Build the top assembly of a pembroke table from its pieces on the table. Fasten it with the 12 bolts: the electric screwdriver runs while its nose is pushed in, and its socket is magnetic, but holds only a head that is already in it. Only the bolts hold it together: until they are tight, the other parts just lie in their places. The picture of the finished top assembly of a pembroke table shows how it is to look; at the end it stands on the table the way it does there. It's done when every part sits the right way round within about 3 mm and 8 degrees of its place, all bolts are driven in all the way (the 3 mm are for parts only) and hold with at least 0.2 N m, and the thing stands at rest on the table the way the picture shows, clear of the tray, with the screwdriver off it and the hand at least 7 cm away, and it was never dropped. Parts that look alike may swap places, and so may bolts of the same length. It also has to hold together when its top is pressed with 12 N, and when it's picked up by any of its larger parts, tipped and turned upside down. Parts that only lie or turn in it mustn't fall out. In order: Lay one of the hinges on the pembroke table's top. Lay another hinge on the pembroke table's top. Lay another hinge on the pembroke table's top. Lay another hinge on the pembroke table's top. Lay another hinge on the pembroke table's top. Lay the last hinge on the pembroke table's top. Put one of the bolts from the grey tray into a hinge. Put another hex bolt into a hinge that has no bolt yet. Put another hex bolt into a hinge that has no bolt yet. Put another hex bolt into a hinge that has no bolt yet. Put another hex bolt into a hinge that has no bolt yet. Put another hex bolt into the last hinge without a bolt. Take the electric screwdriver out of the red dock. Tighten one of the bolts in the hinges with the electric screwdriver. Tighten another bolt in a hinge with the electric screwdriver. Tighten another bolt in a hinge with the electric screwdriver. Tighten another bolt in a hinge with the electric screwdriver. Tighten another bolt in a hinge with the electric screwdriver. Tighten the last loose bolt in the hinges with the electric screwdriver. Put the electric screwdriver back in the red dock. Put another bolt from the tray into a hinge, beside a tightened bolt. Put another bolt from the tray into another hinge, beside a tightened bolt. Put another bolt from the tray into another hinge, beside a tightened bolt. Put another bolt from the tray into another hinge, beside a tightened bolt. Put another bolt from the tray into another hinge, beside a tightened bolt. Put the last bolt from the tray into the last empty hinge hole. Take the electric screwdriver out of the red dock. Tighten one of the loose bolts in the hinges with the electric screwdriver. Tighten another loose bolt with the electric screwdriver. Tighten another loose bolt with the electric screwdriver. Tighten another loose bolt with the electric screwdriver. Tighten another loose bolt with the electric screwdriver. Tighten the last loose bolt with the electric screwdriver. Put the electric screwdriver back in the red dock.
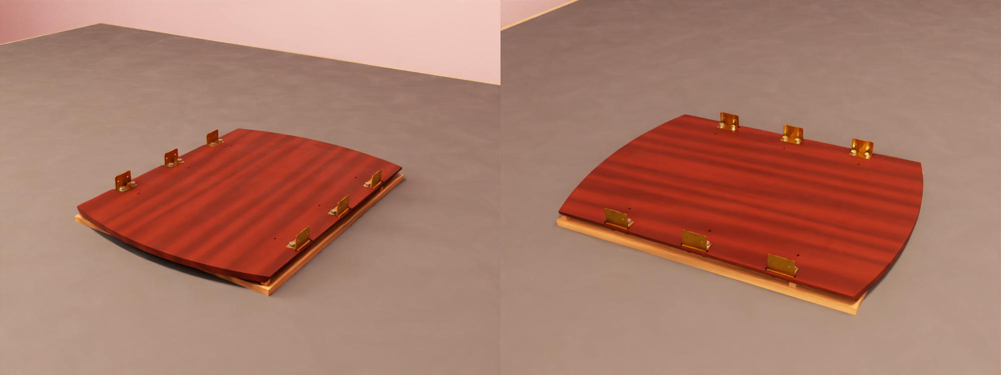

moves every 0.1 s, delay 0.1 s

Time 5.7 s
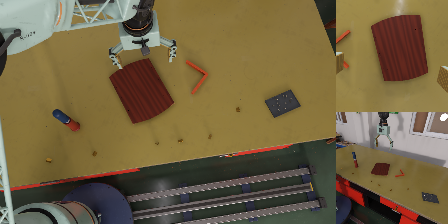C572 R477727372500600500401500486176e428568294

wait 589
R500504500
R500510500e500510500
R500518500e499519499
R500523499e499525499
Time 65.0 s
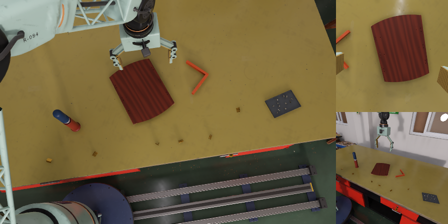C572 R477730372500600500401500486176e428570295

R500527500e499528499
R500531500e500532499
R500534501e499536499
R500534500e498539497
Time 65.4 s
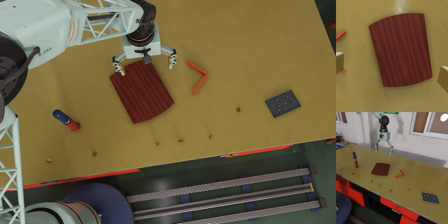C572 R477743372500600500401500486176e429580295

R500533500e497540494
R500531500e495540492
R500526500e494538491
R500520500e493534489
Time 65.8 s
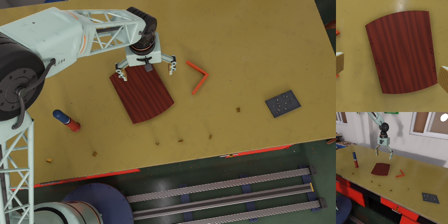C572 R477756372500600500401500486176e430592297

R500513500e493528489
R500506500e494519491
hold
hold
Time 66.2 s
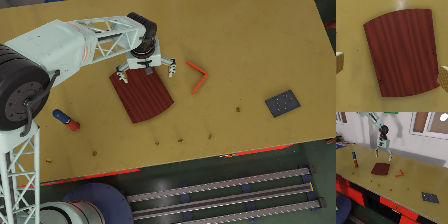C572 R477761372501600500401501487176e429600295

hold
hold
hold
hold
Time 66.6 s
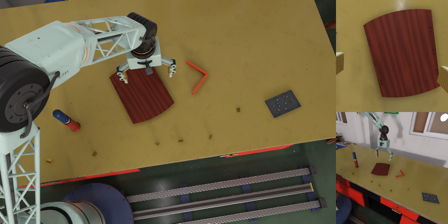C572 R477761372501600500401500486176e428601295

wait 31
R500500499500500500460
R501502497500500500460
R504504493500500500460
R510509485499499500460
R515513475498498500460
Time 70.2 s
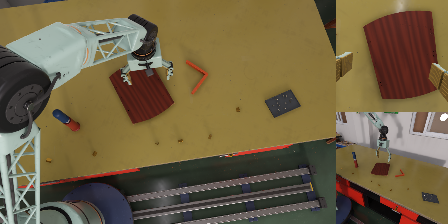C572 R478762370501600500401500486144e429601294

R521517467498498500460
R524519461498497499460
R524520459497497499460
R522521460497497499460
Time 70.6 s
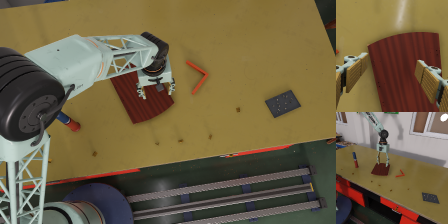C572 R486769356500600497402500482091e435602291

R523521461497498499460
R523521461496498499471
R523520461496497498500
R523521461496497498500
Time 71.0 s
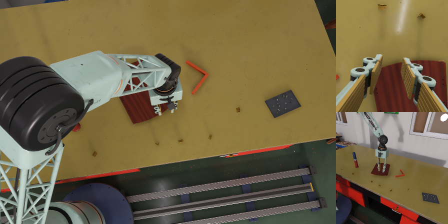C572 R497779337501600493402499478041e445604287

R524521459497497498500
R525522460497497499500
R524520461496497499500
R521519464496498498500
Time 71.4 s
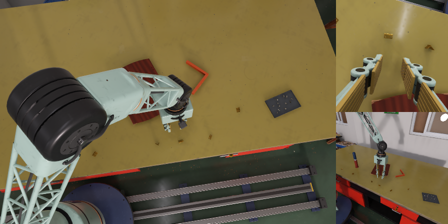C572 R506787322501600491403499474041e453606284

R515516472497499498500
R510513482498499498500
R505514491
R502515497
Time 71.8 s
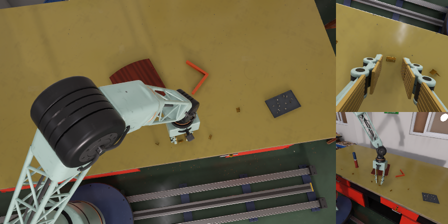C572 R512794312502599489404499473041e460609282

R500515499
R500512500
R500508500
R500505500
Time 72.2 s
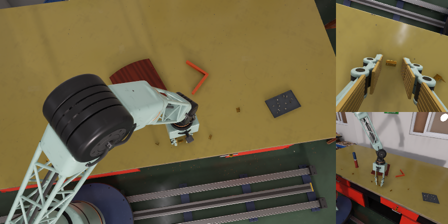C572 R512799312503599488404499473041e463613284

hold
hold
hold
hold
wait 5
